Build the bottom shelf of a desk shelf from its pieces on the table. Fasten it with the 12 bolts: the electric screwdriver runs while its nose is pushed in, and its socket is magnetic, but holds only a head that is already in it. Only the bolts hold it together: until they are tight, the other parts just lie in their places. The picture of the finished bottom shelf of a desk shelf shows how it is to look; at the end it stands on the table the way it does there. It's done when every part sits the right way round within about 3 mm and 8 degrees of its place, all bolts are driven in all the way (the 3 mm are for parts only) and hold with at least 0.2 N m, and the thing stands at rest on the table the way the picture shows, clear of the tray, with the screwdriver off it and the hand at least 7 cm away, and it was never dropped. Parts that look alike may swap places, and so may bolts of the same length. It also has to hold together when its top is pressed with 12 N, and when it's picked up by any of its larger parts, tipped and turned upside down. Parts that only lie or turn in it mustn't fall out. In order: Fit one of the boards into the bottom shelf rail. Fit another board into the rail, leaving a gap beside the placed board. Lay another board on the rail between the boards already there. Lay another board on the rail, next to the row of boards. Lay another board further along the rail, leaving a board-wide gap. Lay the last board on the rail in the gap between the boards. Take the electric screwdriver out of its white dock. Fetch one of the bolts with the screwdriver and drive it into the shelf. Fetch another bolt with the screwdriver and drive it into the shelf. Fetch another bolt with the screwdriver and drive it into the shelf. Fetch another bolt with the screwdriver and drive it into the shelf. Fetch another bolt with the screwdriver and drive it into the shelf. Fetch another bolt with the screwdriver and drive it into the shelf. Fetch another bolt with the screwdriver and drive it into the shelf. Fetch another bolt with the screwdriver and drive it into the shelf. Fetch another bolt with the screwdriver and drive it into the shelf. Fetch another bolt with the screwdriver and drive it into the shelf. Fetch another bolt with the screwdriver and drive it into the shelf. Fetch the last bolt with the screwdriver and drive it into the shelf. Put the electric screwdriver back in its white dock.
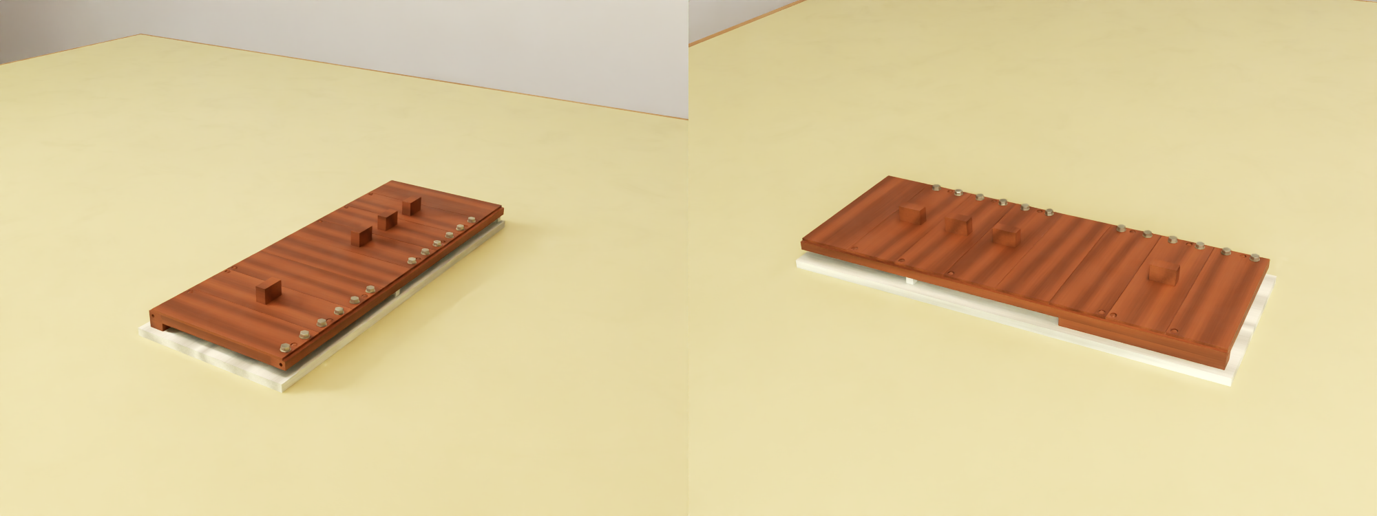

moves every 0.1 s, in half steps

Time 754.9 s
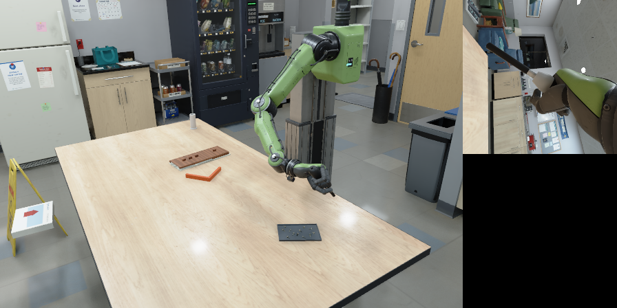C523 R571645506517540410588452496000t535562603i520536570m505535569r491532564e530600611

R456518476481512530500
R456518476481512530500
R454518477482512529500
R456516479483512531500i500508487
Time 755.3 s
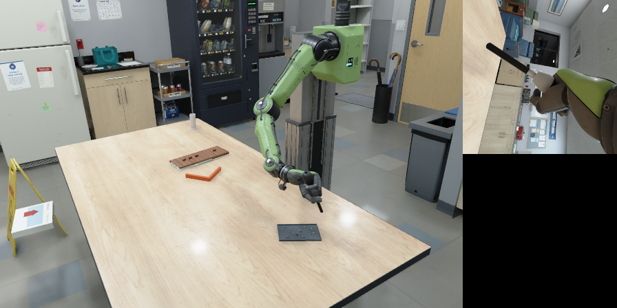C523 R560648500502528404596471494000t535562603i520536570m505535569r491532564e533602609

R455516482485512532500
R456518483485512532500m500510487
R456518483486512531500
R461516485488510530500
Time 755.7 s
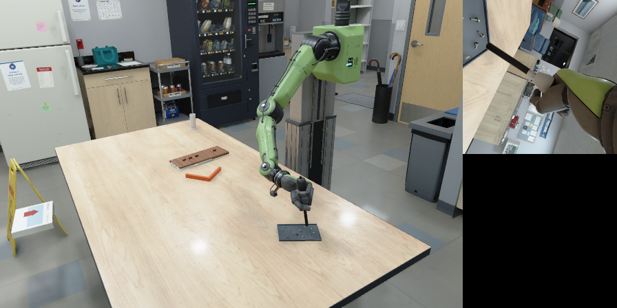C523 R551651496489515402599493488000t535562603i520536570m505535569r491532564e537604607

R466512489491508525500
R477510493495506519500
hold
R497500500
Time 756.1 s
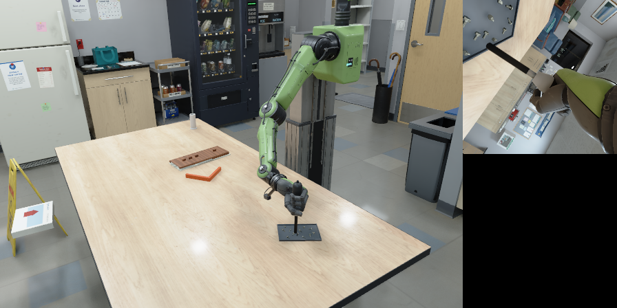C523 R545653495483507402598506483000t535562603i520536570m505535569r491532564e539604605

hold
R500500500502500499500
hold
hold
Ri501508487
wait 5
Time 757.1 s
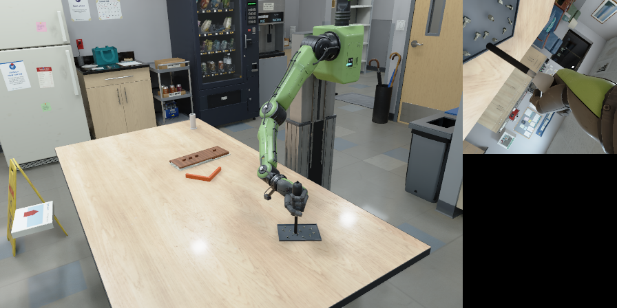C523 R545653495483508402598506483000t535562603i520536570m505535569r491532564e539604605

hold
hold
hold
Rm501510487
hold
hold
Rm500510487
hold
hold
hold
hold
hold
hold
Rm499510487
hold
hold
hold
hold
Rm500510487
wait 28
Rr499512489
Ri500509488m501510487
hold
hold
Rm500510487
hold
hold
Ri501508487
hold
hold
hold
hold
hold
Rm499510487
hold
R508500497502500499500r498511488
R520504487502504499500
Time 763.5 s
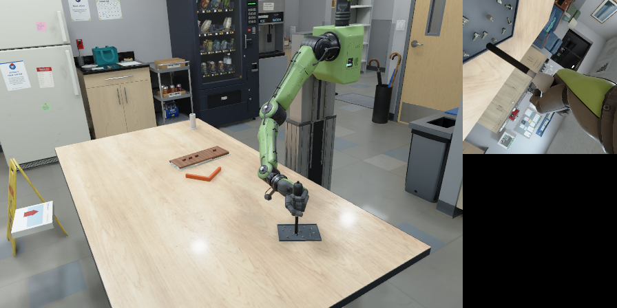C523 R546654494482508402598505483000t535562603i520536570m505535569r490532564e539605605

R523506484502506499500
R517500489500504500500r499511488
hold
R500498503
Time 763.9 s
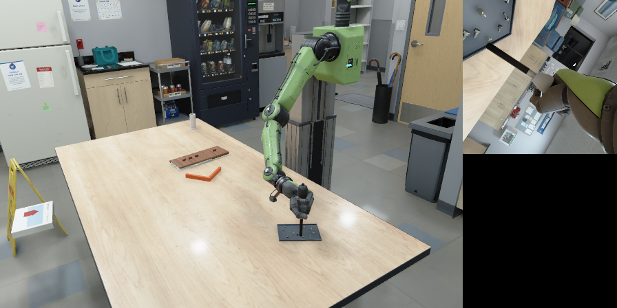C523 R549654492480508402598505480000t535562603i520536570m505535569r490532564e541607604

hold
Rm500510486r500511488
hold
hold
hold
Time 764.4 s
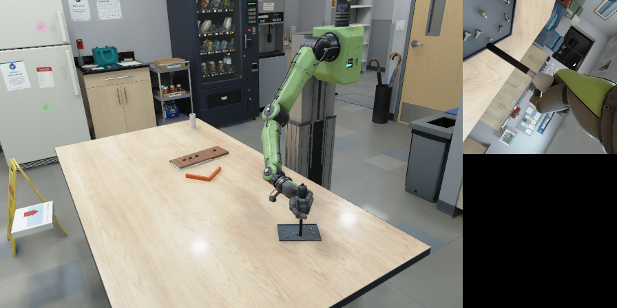C523 R548655492480508402598505480000t535562603i520536570m505535569r491532564e541607604

hold
Rm501510487
hold
hold
hold
Rr499512489
hold
Rm500510487
hold
hold
hold
Rm499510487
Ri501508486
hold
hold
hold
hold
hold
hold
hold
hold
hold
Rm500510487
hold
hold
Ri500508487
hold
hold
hold
hold
hold
hold
Rm501510486
Ri501508487
hold
hold
hold
Rm500510487
hold
hold
hold
hold
Rm499510487
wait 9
Rm500510487
hold
hold
Rr498511488
hold
hold
hold
hold
Rr499511488
Rm501510487
Rr500512489
hold
hold
hold
Rm500510487
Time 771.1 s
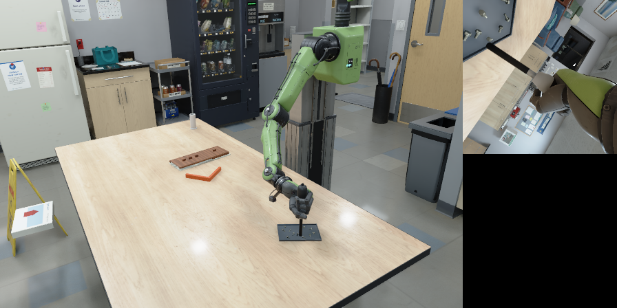C523 R548655492480508402598505480000t535562603i520536570m506535569r491532564e541607604

R507500502
R515502503500500497500
R518504504
R511502501
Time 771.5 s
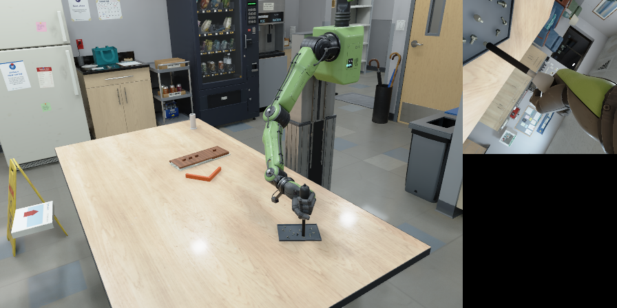C523 R551656492480508402598504481000t535562603i520536570m506535569r491532564e542608604

R504502502m499510487
R500502503
hold
R498504501500502500500
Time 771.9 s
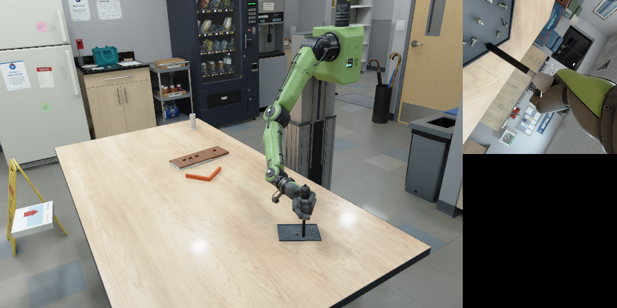C523 R551656493480508402598504480000t535562603i520536570m505535569r491532564e543608604

R503504498
R510502497
R515502496
R519502495
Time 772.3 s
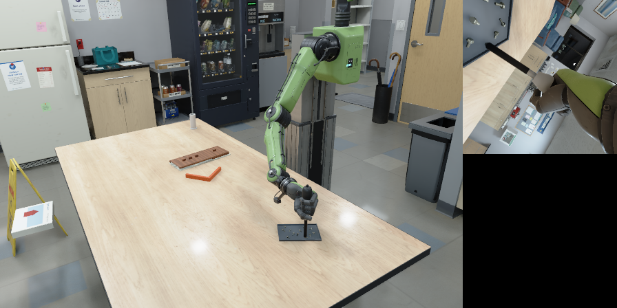C523 R553656492479508402598504480000t535562603i520536570m505535569r491532564e544608604

R519502495500502500500m500510487
R518502494
R519502495
R522502496
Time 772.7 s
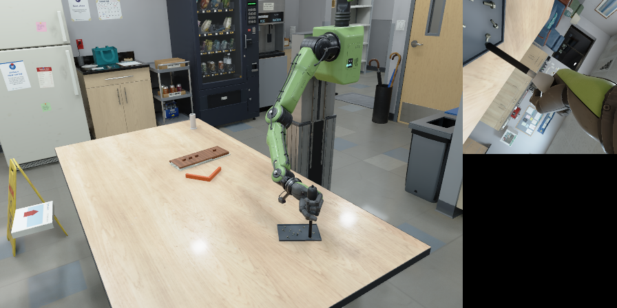C523 R557656491479508403598505479000t535562603i520536570m505535569r491532564e545609604

R523502497
R524502499
R522502498
R514502495m501510487r499511489
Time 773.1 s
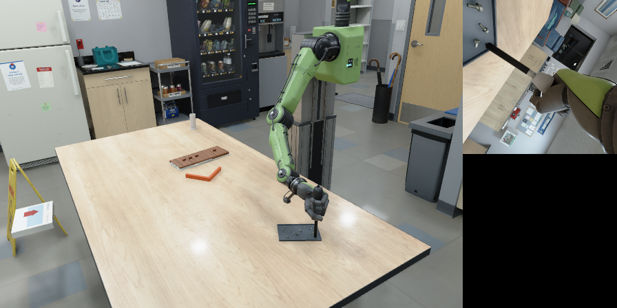C523 R561656491479508403598505479000t535562603i520536570m505535569r491532564e546611605

R508502494
R505502494
hold
R502502496
R500500497
Rm500510487
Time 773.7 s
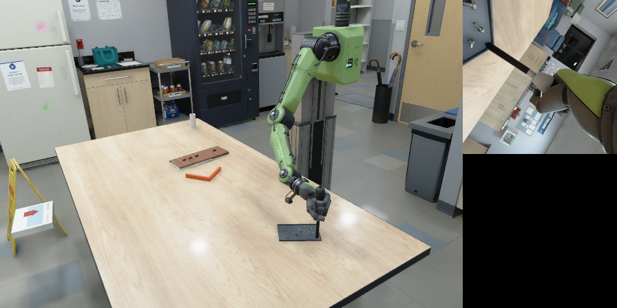C523 R563656491479508403598505479000t535562603i520536570m506535569r491532564e547611605

R499498498
R500496500
R500492500
R500490500
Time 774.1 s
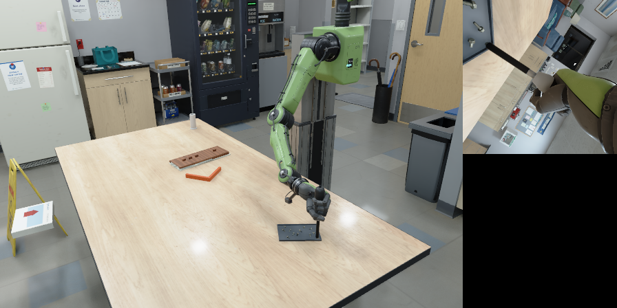C523 R562656490479508403598504479000t535562603i520536570m506535569r491532564e547611605

R496492501
R486494501500500500500
R483494501
Rm499510487
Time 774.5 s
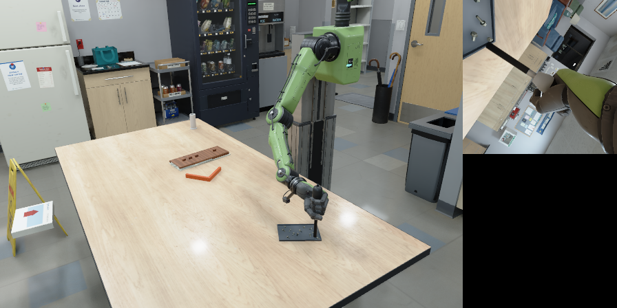C523 R560655490479508402598505480000t535562603i520536570m506535569r491532564e546610604

hold
R501498502
hold
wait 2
Ri501508487
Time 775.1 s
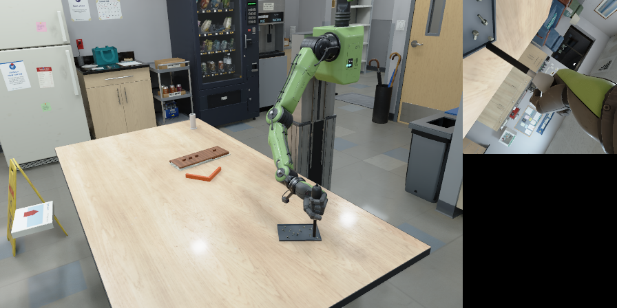C523 R560655490479507402598504480000t535562603i520536570m506535569r491532564e546610604

Rm500510487
hold
hold
hold
hold
hold
hold
hold
hold
hold
hold
Rm501510487
hold
hold
hold
Rm500510487
hold
hold
hold
hold
hold
Rm499510487
hold
hold
hold
hold
hold
hold
Rm500510487
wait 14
Rm501510487
hold
hold
hold
Rm500510487
hold
hold
hold
hold
hold
Rm499510487
hold
hold
hold
hold
hold
hold
Rm500510487
Ri500508487
hold
hold
hold
Ri501508487
hold
hold
hold
hold
hold
hold
hold
hold
Rm501510487
R501494502
R501488502500498500500
R495478506499494498500
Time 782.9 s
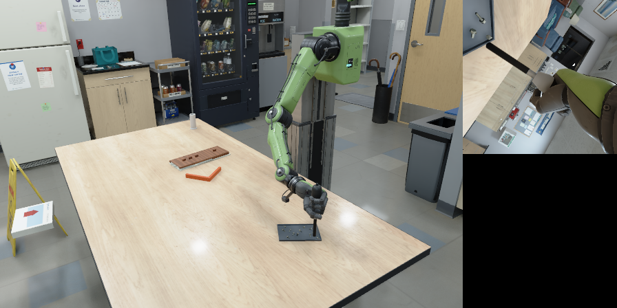C523 R560653490480507402598504481000t535562603i520536570m506535569r491532564e545609604

R479468516498488497500m500510487
R462456527499482498500
R448442538499472498500
R447436539500468500500
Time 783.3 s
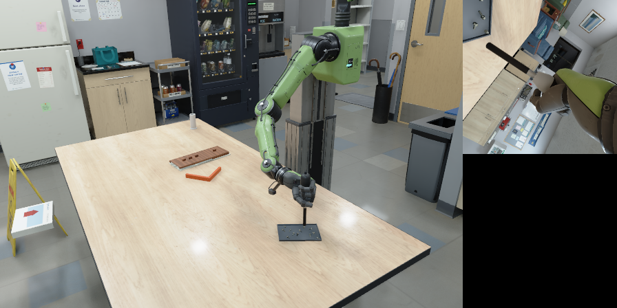C523 R552644496496506400600503497000t535562603i520536570m506535569r491532564e534602607

R457446533502472503500
R474464522502482503500
R490482510
R498494504500498500500m499510487
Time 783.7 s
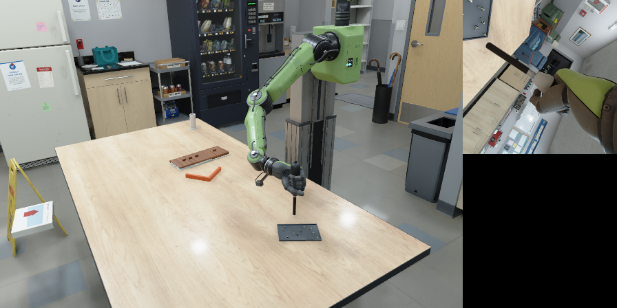C523 R548637500508507401600504508000t535562603i520536570m506535569r491532564e526593607

hold
hold
hold
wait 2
R498498501m500510487 B500500496
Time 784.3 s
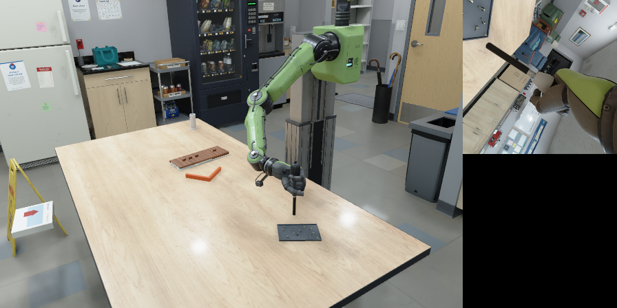C523 R548638500508507401600504508000t535562603i520536570m505535569r491532564e526593607

R486502501 B500500486
R468504505503502500500i501508487 B500500479
R466504506 B500500483
R492498503
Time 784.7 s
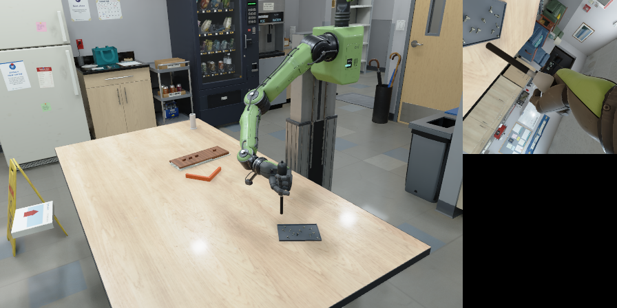C523 R535639504503507400600504503000t535562603i520536570m505535569r491532564e523593610

R525494496
R536492495500498500500
R528494496
R510498500
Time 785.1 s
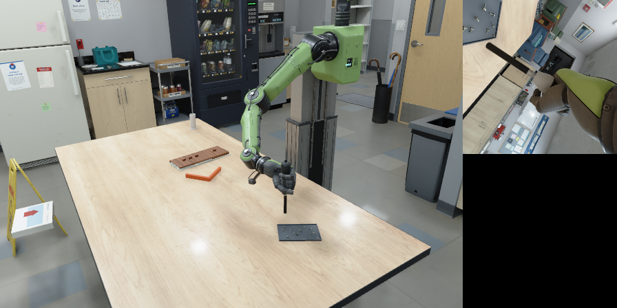C523 R540638503503507400600504504000t535562603i520536570m505535569r491532564e523593611

hold
hold
hold
hold
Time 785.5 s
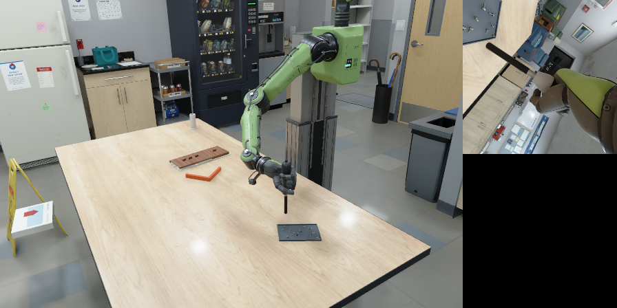C523 R540638503504507400600504504000t535562603i520536570m505535569r491532564e523593611

hold
hold
hold
R501500502
R501510502
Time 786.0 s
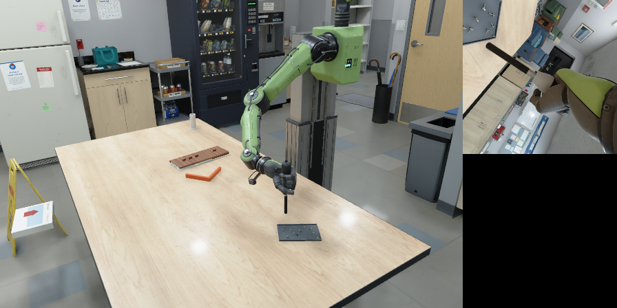C523 R540638503504507400600504504000t535562603i520536570m505535569r491532564e523593611

R501528502r499512489e500530500
R500544500e500546500
R500552497m501510487e499554498
R500550497e499554498
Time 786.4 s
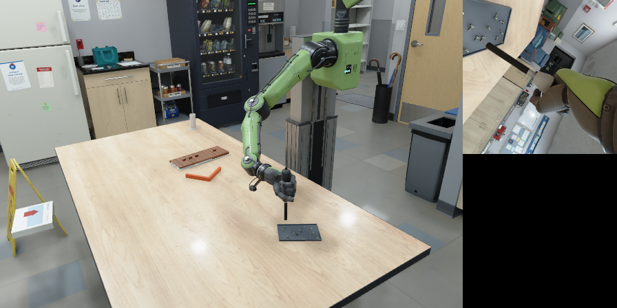C523 R540646503503507400600504503000t535562603i520536570m506535569r491532564e523602611

R502542499e496546498
R500526500m500510487
R500510500
hold
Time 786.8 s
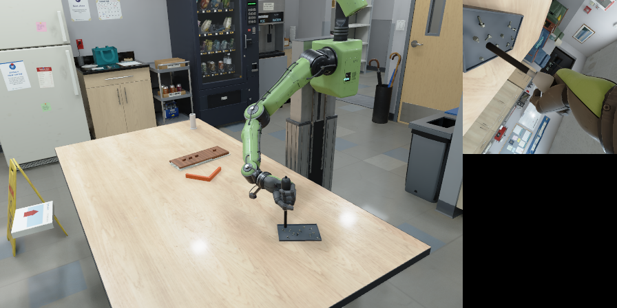C523 R540653502503507400600504504000t535562603i520536570m506535569r491532564e523608611

hold
hold
hold
hold
Rm499510487
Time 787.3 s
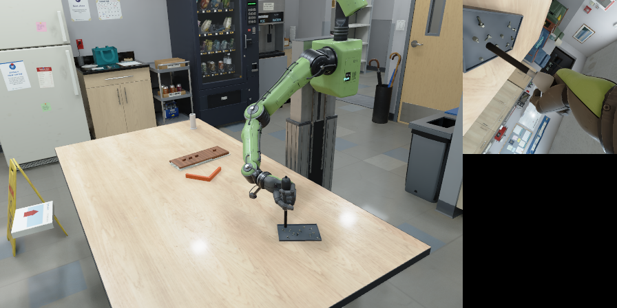C523 R540653503503507400600504504000t535562603i520536570m506535569r491532564e523608611

hold
hold
hold
hold
Rm500510487
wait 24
Rm501510487
hold
hold
Rm500510487
hold
hold
hold
hold
hold
hold
Rm499510487
hold
hold
hold
hold
Rm500510487
hold
hold
hold
hold
hold
hold
hold
hold
hold
hold
hold
hold
hold
hold
hold
hold
hold
Rr498512489
hold
hold
hold
hold
Rr499512489
hold
Rm501510487
hold
hold
Rm500510487r499512489
hold
R511502501
R527510502501502502500
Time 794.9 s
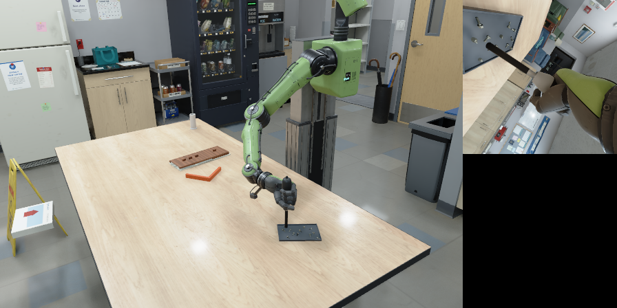C523 R542653503503507400600504503000t535562603i520536570m506535569r491532564e523608611

R531514501
R518510501501502502500r500512489
R506506501500502500500
R500502503
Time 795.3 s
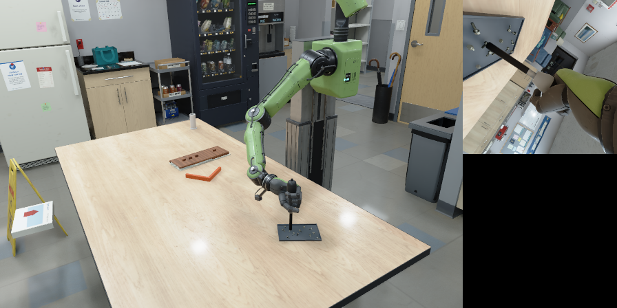C523 R545656503502506400600505502000t535562603i520536570m506535569r491532564e524611612

R500502503502502499500
R500502500
R498502497501504502500m499510487
R491502492501506502500r499512489
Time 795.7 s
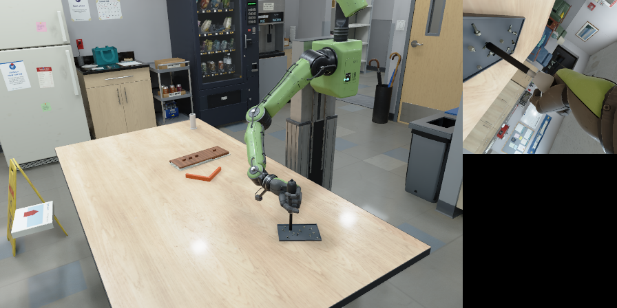C523 R544656502500507400600505500000t535562603i520536570m505535569r491532564e524611612

R485502487500508500500
R481502485500508500500
R481502485500508500500
R482502484498510501500m500510487
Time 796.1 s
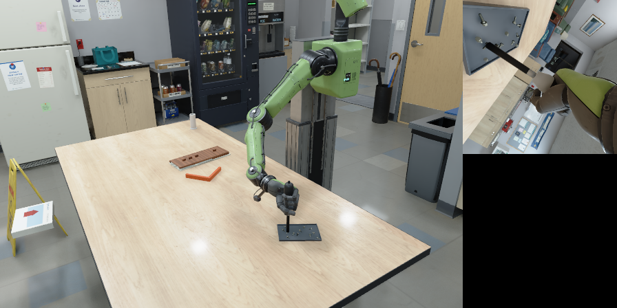C523 R540656499494508400600505495000t535562603i520536570m505535569r491532564e525612611

R485502484498508501500
R483502485498508501500r498512489
R483502485500508500500
R483502485497510500500
